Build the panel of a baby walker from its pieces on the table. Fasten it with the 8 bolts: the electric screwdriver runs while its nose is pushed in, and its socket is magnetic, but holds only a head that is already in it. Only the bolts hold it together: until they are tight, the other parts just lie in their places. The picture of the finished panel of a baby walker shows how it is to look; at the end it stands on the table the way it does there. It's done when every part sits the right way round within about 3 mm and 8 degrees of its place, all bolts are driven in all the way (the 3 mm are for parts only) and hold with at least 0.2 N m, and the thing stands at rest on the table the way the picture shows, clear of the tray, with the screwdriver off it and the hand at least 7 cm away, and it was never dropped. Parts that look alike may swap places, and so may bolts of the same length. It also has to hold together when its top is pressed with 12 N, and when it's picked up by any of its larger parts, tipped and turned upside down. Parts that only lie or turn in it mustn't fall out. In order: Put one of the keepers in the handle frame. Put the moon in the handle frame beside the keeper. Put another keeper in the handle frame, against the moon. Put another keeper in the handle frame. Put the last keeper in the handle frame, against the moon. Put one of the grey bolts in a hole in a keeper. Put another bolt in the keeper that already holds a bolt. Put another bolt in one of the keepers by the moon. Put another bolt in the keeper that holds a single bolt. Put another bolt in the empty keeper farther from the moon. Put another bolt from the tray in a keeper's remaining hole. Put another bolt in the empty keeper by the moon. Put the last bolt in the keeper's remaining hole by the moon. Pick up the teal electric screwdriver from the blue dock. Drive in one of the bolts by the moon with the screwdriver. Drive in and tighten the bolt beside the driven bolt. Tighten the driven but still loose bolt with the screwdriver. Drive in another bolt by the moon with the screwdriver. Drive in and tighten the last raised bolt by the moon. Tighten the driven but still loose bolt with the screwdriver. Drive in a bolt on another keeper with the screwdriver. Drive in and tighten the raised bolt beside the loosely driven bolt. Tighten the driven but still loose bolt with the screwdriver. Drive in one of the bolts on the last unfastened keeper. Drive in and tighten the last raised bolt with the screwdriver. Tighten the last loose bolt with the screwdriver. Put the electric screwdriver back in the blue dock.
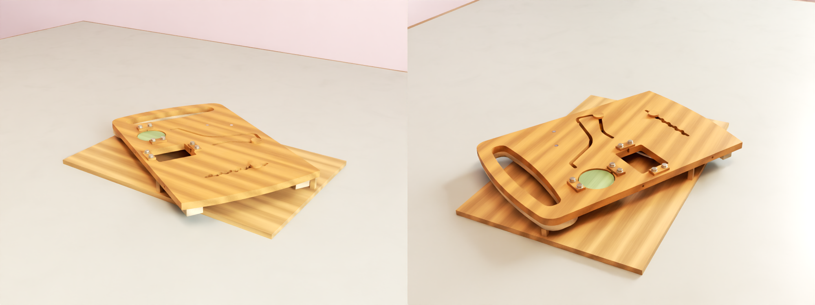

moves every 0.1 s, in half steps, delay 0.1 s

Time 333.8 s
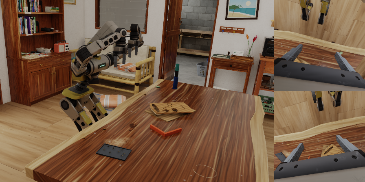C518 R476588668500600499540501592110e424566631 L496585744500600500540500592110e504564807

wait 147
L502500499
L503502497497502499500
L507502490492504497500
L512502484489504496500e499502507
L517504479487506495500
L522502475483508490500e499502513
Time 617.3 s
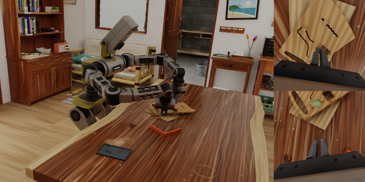C518 R548646597505590543599500490009e476604558 L574645651495600495571500429006e553584723

R433504418471494504500
R432500419470494502500
R431500417472492501500
R434502415473492503500
R436504414473494503500
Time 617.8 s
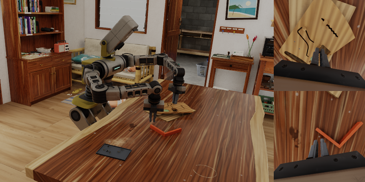C518 R532646577501598519600500495009e459600550 L574645651495600495571500430006e553584723

R437504416474494500500
R436502419476494500500
R435502417477494502500
R437502416478494501500
R439502415478494501500
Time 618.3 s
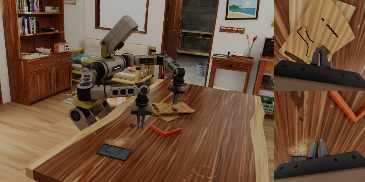C518 R513647551500600493600500502009e441597546 L574645651495600495571500430006e553584723

R439500415480492500500
R439500415482492499500
R436500414482494499500
R436502414482494499500
R437506416484494498500
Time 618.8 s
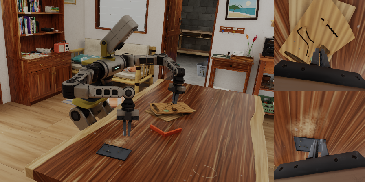C518 R496647528502597476600501509009e423595546 L574645651495600495571500430006e553584723

R439510420488494499500
R448518431491494500500
R464532453493496499500
R478538475496496500500
R491530489
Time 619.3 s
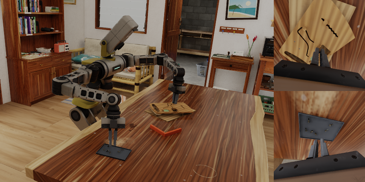C518 R482651509504594466599501514009e411593549 L574645651495600495571500430006e553584723

R498518496
R500510500
hold
hold
hold
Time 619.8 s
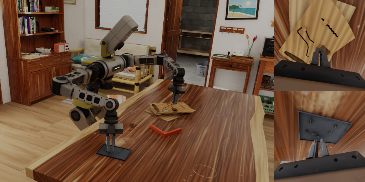C518 R480656508504594465599501515009e411593549 L574645651495600495571500430006e553584723

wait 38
R500504500 L506506504
R500510500 L512516508
R499512498 L510520509
R499512498 L503516503
R500510500 L500512500
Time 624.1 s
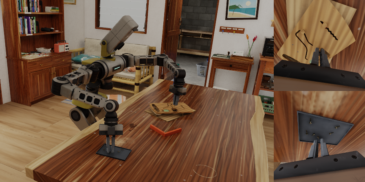C518 R480658507504594465599501515009e411593549 L576648653495600495571500429006e553585723

R500510500 L499510498
R500506500 L499508498
R500504500 L500506500
L500506500
hold
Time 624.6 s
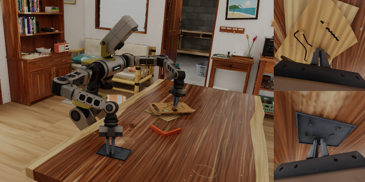C518 R480660507504594465599501515009e411593549 L575650652495600495571500430006e553586723

L497502499
L497502499
L499502498
L502502499
L504502498
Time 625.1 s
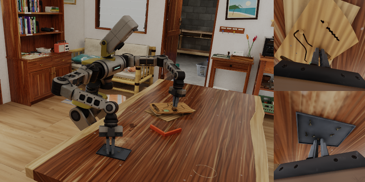C518 R480660508504594465599501515009e411593549 L575651652495600495571500430006e553587723

L504502500
L502502504
L498502505
hold
L496502502
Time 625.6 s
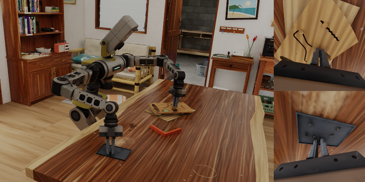C518 R480660508504594465599501515009e411593549 L575651652495600494571499430006e553587723

hold
L500502500
L502504499
R500502500 L502506499
hold
hold
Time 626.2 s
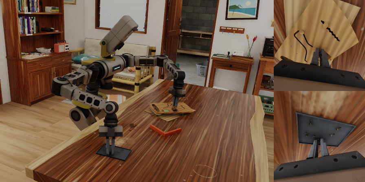C518 R480660508505594465599501515009e411593549 L575651653495600495571500429006e553587723

hold
hold
hold
hold
hold
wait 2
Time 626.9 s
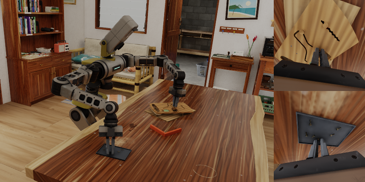C518 R480660508505594465599501515009e411593549 L575651653495600495571500429006e553587723

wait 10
L502504499
L503504501
L504504498
hold
L501504497
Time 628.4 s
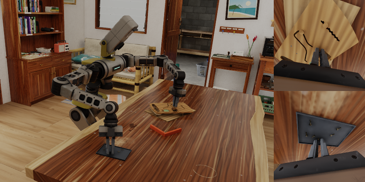C518 R480660508505594465599501515009e411593549 L575651652495600495571500429006e553587723

L499502498
hold
L498504501
hold
L497504503
